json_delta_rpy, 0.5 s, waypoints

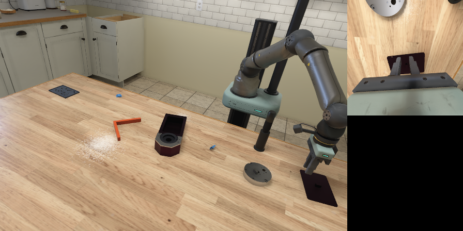R 588 345 76, 0 0 -100, -99 -15 0, 22. Base. Camera 1336 132 617, -77 -35 -53, -46 89 8

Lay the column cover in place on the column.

{"arm": {"position": {"x": -11.0, "y": 35.3, "z": -12.0}, "rotation": {"roll": -0.1, "pitch": 0.1, "yaw": 2.0}}, "base": {"forward": 0.0, "left": -0.2, "turn_left": 0.0}}
